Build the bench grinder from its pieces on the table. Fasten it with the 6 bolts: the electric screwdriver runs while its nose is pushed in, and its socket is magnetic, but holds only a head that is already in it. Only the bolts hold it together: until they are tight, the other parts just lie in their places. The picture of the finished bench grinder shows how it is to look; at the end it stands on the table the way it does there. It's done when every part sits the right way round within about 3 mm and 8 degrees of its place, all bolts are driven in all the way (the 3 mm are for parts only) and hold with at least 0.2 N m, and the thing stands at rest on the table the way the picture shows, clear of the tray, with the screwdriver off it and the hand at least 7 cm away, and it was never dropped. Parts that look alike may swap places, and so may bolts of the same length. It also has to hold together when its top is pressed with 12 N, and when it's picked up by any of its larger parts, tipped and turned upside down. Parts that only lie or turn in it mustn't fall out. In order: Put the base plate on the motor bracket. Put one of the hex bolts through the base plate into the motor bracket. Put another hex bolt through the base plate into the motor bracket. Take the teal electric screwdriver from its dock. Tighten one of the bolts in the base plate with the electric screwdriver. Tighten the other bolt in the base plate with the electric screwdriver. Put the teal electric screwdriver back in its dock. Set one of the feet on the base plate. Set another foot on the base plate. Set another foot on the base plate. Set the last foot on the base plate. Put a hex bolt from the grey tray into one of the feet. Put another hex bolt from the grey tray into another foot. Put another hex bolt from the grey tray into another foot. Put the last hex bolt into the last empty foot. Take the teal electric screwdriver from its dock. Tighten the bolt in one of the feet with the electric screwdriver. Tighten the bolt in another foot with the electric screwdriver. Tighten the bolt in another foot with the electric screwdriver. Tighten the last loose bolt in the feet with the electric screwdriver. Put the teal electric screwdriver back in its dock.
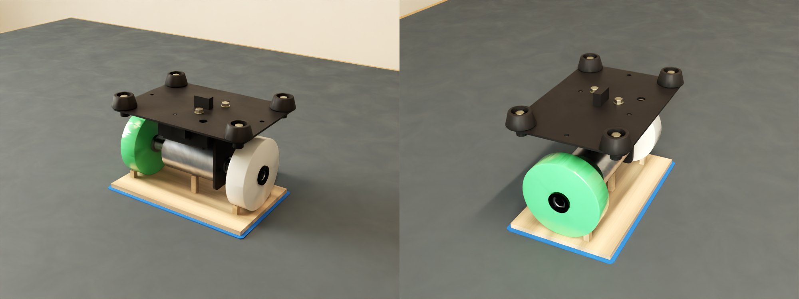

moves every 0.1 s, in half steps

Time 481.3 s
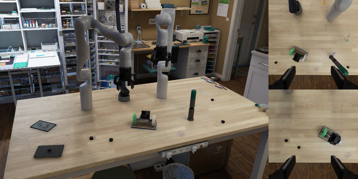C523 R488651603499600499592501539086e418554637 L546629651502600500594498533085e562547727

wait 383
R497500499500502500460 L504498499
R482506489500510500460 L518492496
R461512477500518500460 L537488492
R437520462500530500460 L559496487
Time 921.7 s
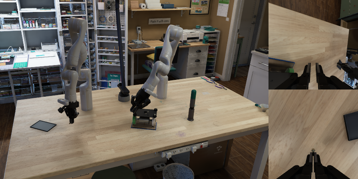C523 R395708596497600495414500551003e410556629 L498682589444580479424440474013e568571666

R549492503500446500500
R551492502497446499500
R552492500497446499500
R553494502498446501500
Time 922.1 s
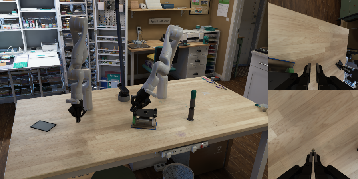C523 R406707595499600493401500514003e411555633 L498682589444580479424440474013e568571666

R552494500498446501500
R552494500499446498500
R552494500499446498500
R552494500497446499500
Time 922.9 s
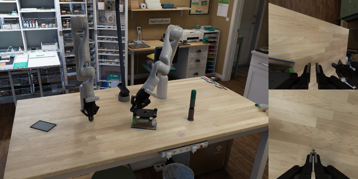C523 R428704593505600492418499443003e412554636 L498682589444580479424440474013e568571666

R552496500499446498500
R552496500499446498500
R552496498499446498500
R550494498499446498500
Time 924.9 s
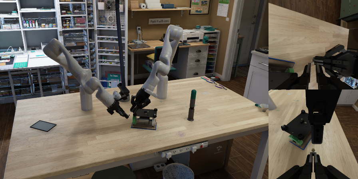C523 R492691585563574525539498408003e381586595 L498682589444580479424440474013e568571666

R515494493506502487500
hold
hold
hold
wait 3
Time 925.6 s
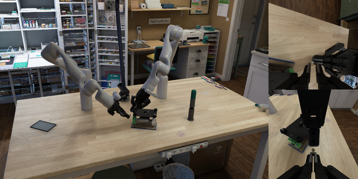C523 R493691584565571526539498408003e378590592 L498682589444580479424440474013e568571666

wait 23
L500504500
L493514498
L487526498
L485526499
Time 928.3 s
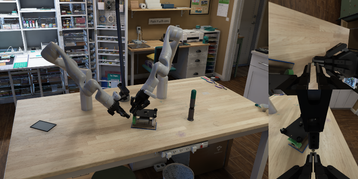C523 R493691584565571526539498408003e378590592 L497684589444580479424440474013e567572664

L491518497
L495508497
hold
L500500500
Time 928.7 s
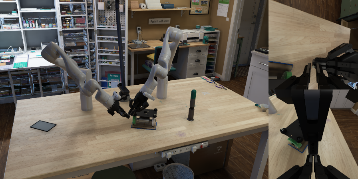C523 R493691584565571526539498408003e378590592 L496687589444580479424440474013e566574662

hold
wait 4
L500500500500500500487
hold
hold
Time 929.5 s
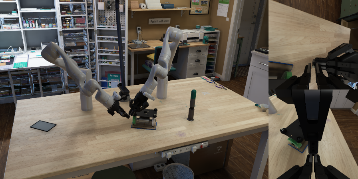C523 R493691584565571526539498408003e378590592 L496687589444580479424440474008e566574662

hold
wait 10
R500500500500500500514
R500500500500500500509
hold
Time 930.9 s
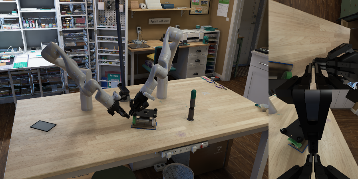C523 R493691584565571526539498408004e378590592 L496687589444580479424440474007e567574662

hold
hold
hold
hold
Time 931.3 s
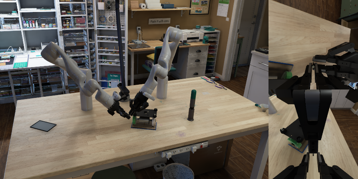C523 R493691584565571526539498408015e378590592 L496687589444580479424440474007e566574662

hold
R492498496499500503500 L505492503
R474492490 L513478506501500497500
R456488483495500512500 L516472511503500491500
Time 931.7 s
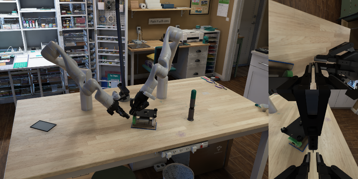C523 R490690583565572526539498408015e377589593 L497685589445581479424441474007e567573664

R446490478490500526500 L513480519510500478500
R449490479483498539500 L507494529514500466500
R446492476481498546500 L506498530515500457500
R446492478481500550500 L506500530517500455500
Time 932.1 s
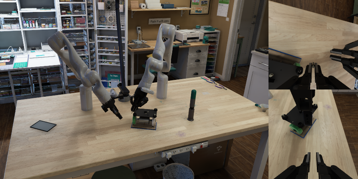C523 R479688579545587518539499408015e388574604 L499682594462591486414459470007e553568669

R447492479481500550500 L504502532518500452500
R450492481481500550500 L504506532517500455500
R452494482481500546500 L502512533514500460500
R462494487483500539500 L506516530512500471500
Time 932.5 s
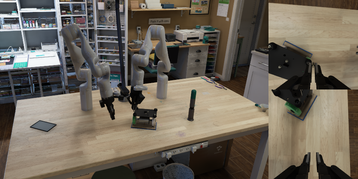C523 R469688575517598508539500408015e405564615 L500683600487599495407487467007e535571670

R471498488488500529500 L505520528507500483500
R485498492492498520500 L506516519
R492498496 L501510510
hold
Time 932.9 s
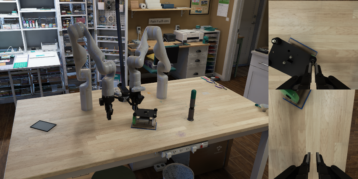C523 R464687573500600500539500408015e412563618 L501686605498600499406498467007e531572670

hold
hold
hold
hold
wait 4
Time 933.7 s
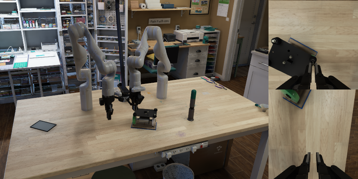C523 R464687573499600500540500408015e412563618 L501686605498600500406498467007e531572670

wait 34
L501508502
L501516502
L501518502
L500512500
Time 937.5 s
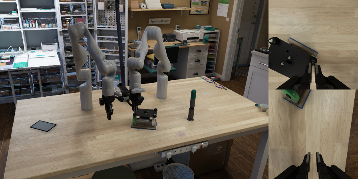C523 R464687573499600500540500408015e412563618 L501689605498600500406498467007e531573669

L500508500
L500508500
hold
L500504500
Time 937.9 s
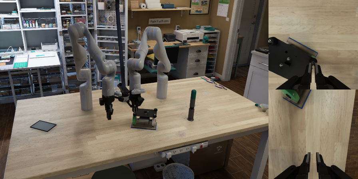C523 R464687573499600500540500408015e412563618 L501690605498600500406498467007e531573669

hold
hold
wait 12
L500502500
L500506500
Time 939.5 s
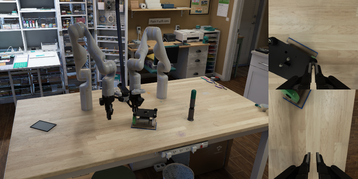C523 R464687573499600500540500408015e412563618 L501691605498600499406498467007e531574669

L501508502
L501506502
L500502500
L500500500500500500514
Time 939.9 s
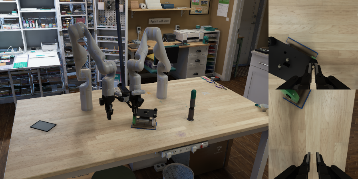C523 R464687573499600500540500408015e412563618 L501692605498600499406498467007e531574668

L500500500500500500506
hold
hold
hold
